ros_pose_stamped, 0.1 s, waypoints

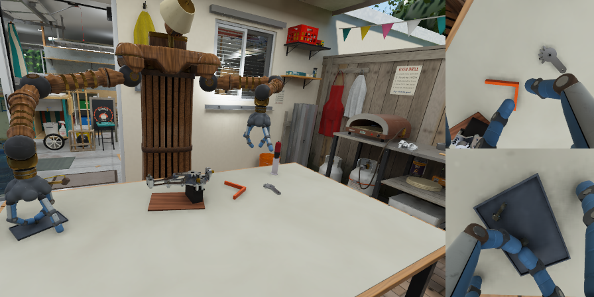R 657 -578 12, 0 0 -100, 80 -60 0, 1, tips 0 -10 163, 117 -1 177, 0 10 163, -116 0 177. L 523 399 239, 0 0 -100, 0 100 0, 31, tips 0 25 179, 146 0 158, 0 -25 179, -146 0 158. Base. Camera 1549 -221 540, -89 36 -27, 36 93 7
right_pose: {position: {x: 0.6571, y: -0.5780, z: 0.0123}, orientation: {x: -0.895, y: -0.447, z: -0.001, w: 0.000}}
right_gripper: {position: 0.0005}
right_thumb: {thumb_x: 0.0000, thumb_y: -0.0102, thumb_z: 0.1629}
right_index: {index_x: 0.1167, index_y: -0.0006, index_z: 0.1771}
right_middle: {middle_x: -0.0002, middle_y: 0.0099, middle_z: 0.1632}
right_ring: {ring_x: -0.1163, ring_y: -0.0004, ring_z: 0.1765}
left_pose: {position: {x: 0.5226, y: 0.3988, z: 0.2390}, orientation: {x: -0.002, y: -1.000, z: 0.000, w: 0.002}}
left_gripper: {position: 0.0309}
left_thumb: {thumb_x: 0.0000, thumb_y: 0.0250, thumb_z: 0.1786}
left_index: {index_x: 0.1457, index_y: -0.0001, index_z: 0.1577}
left_middle: {middle_x: -0.0003, middle_y: -0.0255, middle_z: 0.1790}
left_ring: {ring_x: -0.1458, ring_y: 0.0001, ring_z: 0.1578}
base: {forward: 0.0000, left: 0.0000, turn_left: 0.000}

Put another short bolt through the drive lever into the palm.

right_pose: {position: {x: 0.6569, y: -0.5772, z: 0.0082}, orientation: {x: -0.896, y: -0.444, z: 0.000, w: -0.001}}
right_gripper: {position: 0.0075}
right_thumb: {thumb_x: 0.0000, thumb_y: -0.0142, thumb_z: 0.1629}
right_index: {index_x: 0.1179, index_y: -0.0006, index_z: 0.1761}
right_middle: {middle_x: -0.0002, middle_y: 0.0139, middle_z: 0.1632}
right_ring: {ring_x: -0.1153, ring_y: 0.0000, ring_z: 0.1770}
left_pose: {position: {x: 0.5229, y: 0.3985, z: 0.2388}, orientation: {x: -0.002, y: -1.000, z: 0.000, w: 0.002}}
left_thumb: {thumb_x: 0.0000, thumb_y: 0.0248, thumb_z: 0.1786}
left_index: {index_x: 0.1457, index_y: -0.0001, index_z: 0.1576}
left_middle: {middle_x: -0.0003, middle_y: -0.0246, middle_z: 0.1781}
left_ring: {ring_x: -0.1458, ring_y: 0.0002, ring_z: 0.1579}
base: {forward: -0.0001, left: -0.0006, turn_left: -0.001}
